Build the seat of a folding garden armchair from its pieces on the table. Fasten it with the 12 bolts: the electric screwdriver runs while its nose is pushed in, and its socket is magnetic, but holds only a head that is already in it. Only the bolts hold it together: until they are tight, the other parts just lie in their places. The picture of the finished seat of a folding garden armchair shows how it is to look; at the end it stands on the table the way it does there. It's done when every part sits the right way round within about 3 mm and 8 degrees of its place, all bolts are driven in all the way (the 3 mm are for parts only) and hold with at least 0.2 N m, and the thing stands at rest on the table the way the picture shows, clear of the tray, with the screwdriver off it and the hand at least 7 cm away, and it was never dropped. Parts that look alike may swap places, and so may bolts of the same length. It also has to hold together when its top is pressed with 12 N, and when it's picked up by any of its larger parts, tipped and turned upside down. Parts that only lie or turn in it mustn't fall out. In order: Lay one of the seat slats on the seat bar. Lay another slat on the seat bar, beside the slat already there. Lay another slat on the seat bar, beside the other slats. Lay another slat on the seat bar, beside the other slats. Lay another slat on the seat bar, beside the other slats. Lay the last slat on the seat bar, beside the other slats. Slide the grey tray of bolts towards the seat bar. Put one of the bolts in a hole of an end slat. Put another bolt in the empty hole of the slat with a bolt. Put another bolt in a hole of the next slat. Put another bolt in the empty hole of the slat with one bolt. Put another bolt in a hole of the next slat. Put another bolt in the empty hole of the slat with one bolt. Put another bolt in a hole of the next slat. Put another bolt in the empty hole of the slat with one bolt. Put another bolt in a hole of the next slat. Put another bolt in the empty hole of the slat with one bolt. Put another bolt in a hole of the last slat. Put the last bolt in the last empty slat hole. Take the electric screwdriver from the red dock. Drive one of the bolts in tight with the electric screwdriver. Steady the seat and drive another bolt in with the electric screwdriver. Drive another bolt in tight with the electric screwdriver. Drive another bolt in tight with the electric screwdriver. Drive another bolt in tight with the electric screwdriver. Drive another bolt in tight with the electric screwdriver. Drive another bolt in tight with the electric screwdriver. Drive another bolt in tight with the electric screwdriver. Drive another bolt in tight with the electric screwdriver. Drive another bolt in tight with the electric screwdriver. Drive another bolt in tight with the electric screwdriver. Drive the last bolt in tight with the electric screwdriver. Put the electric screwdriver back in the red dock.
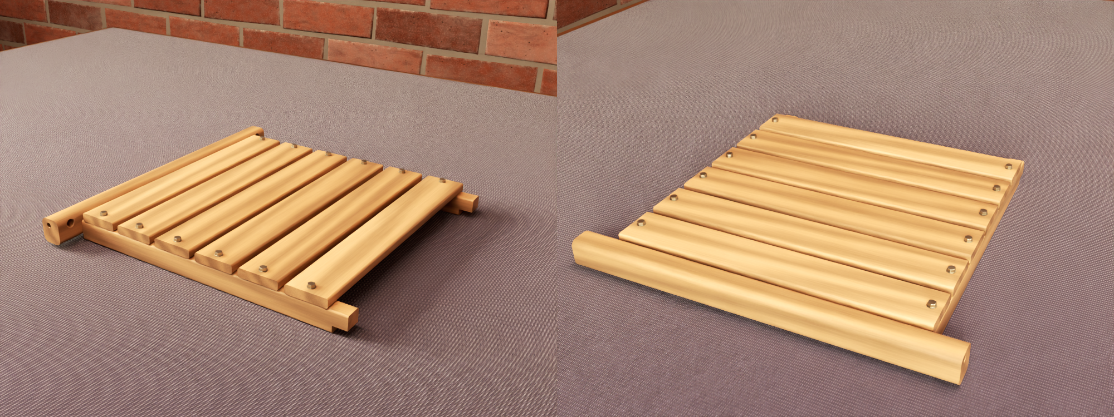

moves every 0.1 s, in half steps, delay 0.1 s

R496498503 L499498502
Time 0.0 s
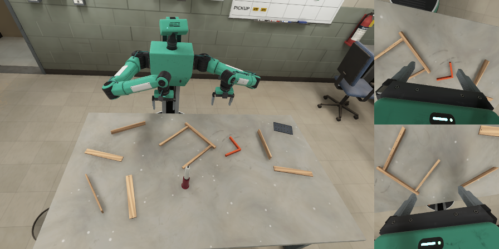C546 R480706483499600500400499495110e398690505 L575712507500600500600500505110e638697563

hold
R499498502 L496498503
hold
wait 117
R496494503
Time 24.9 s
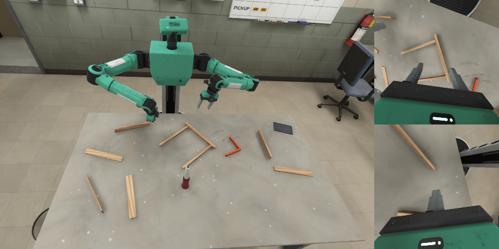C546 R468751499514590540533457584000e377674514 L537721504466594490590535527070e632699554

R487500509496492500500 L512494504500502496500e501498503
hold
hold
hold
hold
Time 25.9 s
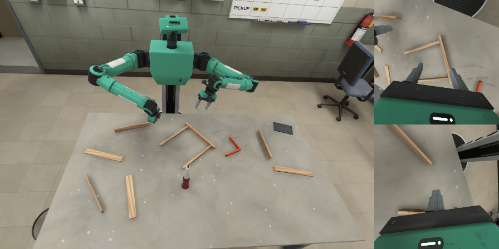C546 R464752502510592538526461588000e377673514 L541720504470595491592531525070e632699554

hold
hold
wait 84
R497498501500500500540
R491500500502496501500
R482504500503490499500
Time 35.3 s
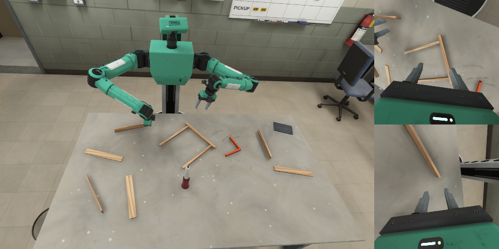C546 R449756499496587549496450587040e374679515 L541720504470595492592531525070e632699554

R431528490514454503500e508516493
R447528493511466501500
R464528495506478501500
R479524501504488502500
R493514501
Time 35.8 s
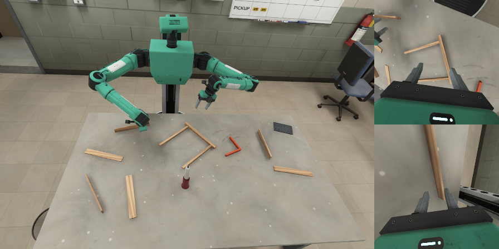C546 R436764497481582554473442577040e375683514 L541720504470595492592531525070e633698554

R497506501499498502500
R499502502
hold
hold
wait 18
R498500504496500498500
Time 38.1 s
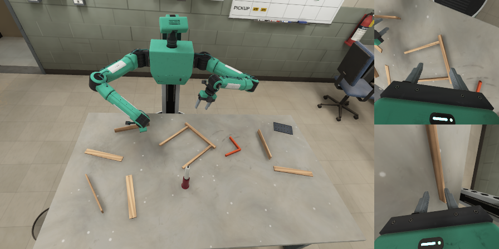C546 R436765497480582554473442577040e375683514 L541720504470595492592531525070e633698554

R495500506491500495500
R488502514479500492500
R480504521465502489500
R476506526454502484500 L498498504
R475506528447500480500
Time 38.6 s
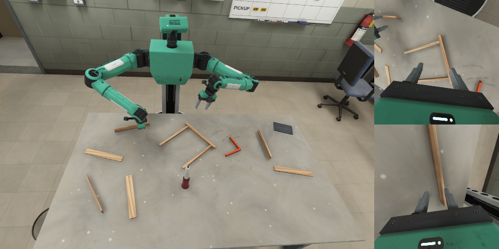C546 R433766501488594532469465589040e362681523 L541720504470595492592531525070e633698554

R480508526451500482500
R485510521460502486500
R490516515473502491500
R495524509485500495500e486508515
R499526506
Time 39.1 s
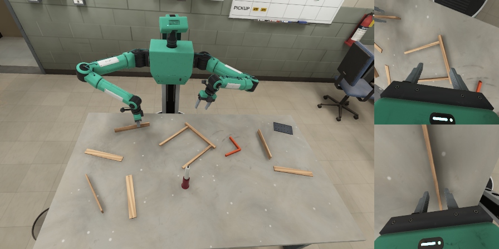C546 R429771506499600500468499595040e348682536 L541720504470595491592531525070e633698555

R498524504
R499518502
R499512502
R499506502500500500460
hold
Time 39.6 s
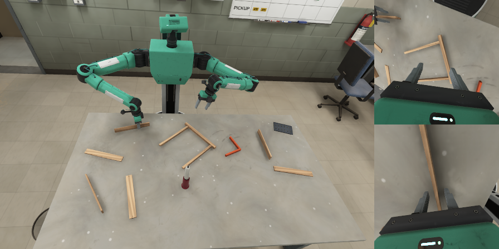C546 R429775506500600500468500595015e349684535 L541720504470595492592531525070e633698554

hold
hold
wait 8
R501494503
R501488503
R499480502
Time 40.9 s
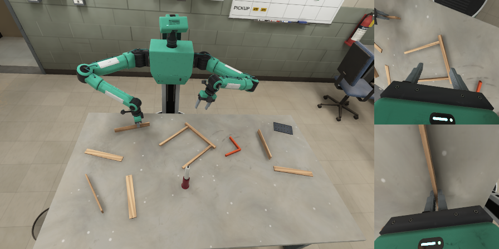C546 R429774506500600500467500595007e349684535 L541720504470595492592531525070e633698555

R497472501
R500468500
R502468501
R499474502
R498484504
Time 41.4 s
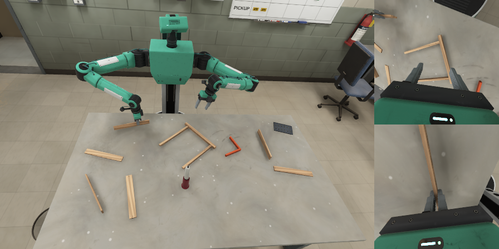C546 R429767506500600500468500595007e347681537 L541720504470595492592531525070e633698555

R501492503
hold
hold
R499498502
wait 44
R499494502
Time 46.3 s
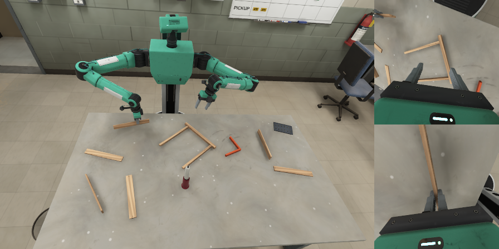C546 R429766506500600500468500595007e347681537 L541720504470595492592531525070e633698555

R499486502
R498476504
R498466504
R499458502e497478505
R502452501
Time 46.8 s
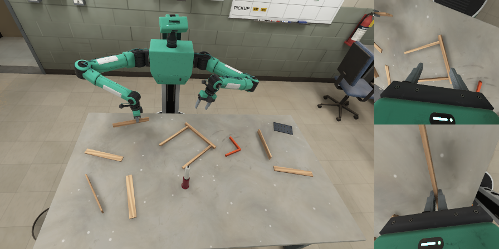C546 R429759506500600500468500595007e346677539 L541720504470595492592531525070e633698555

R504452500502504501500
R513458496504508500500
R531468484510518503500
R549476473518530505500
R567484465525540504500e575484428
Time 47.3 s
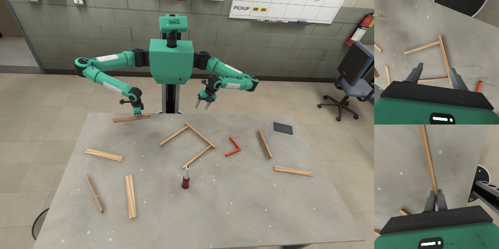C546 R437749502498599511485489598007e352673532 L541720504471595491592531525070e633698555

R580490462528548503500 L499500502
R589492458530552499500 L488500501500498504500
R594494456531554496500 L473502500498496508500
R596498452530554493500 L452508498495492513500
R597498451530556490500 L431514494493488519500
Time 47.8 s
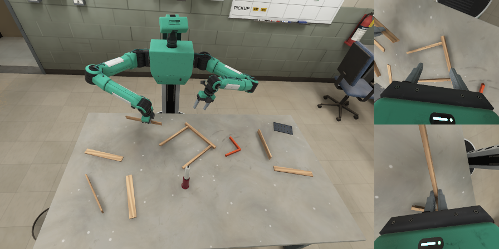C546 R462748489512592537531461587007e374675515 L534722503464592488588538528070e631700553

R595496450528556485500e560532466 L414516492491484522500
R592494451527554482500 L403518489489482526500
R592492451523554480500 L399518487488480528500
R593490449522554480500 L399520487488480528500
R584486458517546480500 L403520487486482527500e457544469
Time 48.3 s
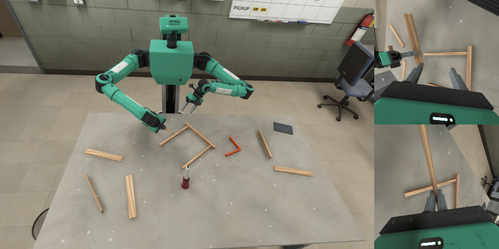C546 R486747477544579544557438554007e388684508 L511727500448581474573558537070e622710544

R571482471511536483500 L412520487486484522500
R549480487506524488500 L425524489489488517500
R532482498504512493500 L437528488492492512500
R516486504 L454528485496496507500
R508488506498502499500 L469524486498498504500
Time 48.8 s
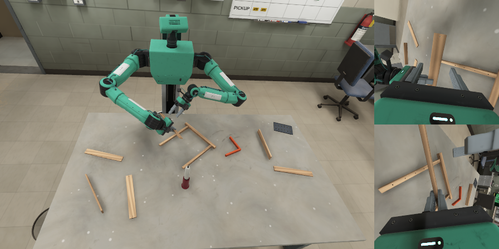C546 R498742473559571539560430538007e392687506 L492734496441571462560570538070e611721537

L482518491
L488510496
L496504498
hold
hold
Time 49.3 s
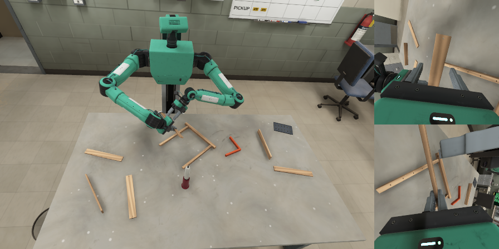C546 R499742473559571538560430539007e392687507 L489737494440571462560571538070e608724536

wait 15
L497502501
L495506497
L491512495
L487518491498500499500
L487518491
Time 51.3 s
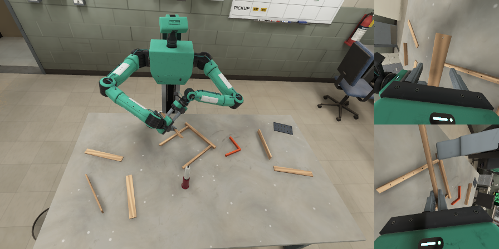C546 R499742473559571538560430539007e392687507 L488740492441571462560571538070e607725536

L489512495
L492506498
hold
L499500502
L501498503500500500460
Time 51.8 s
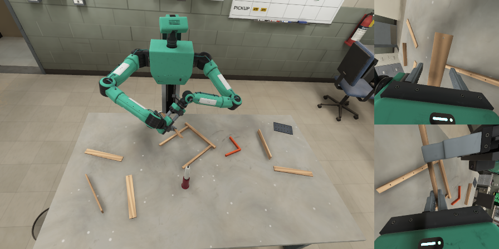C546 R499742473559571538560430539007e392686507 L486742491441571461560571538070e605727535

L501498503500500500460
L499498502500500500460
L499498502500500500481
hold
hold
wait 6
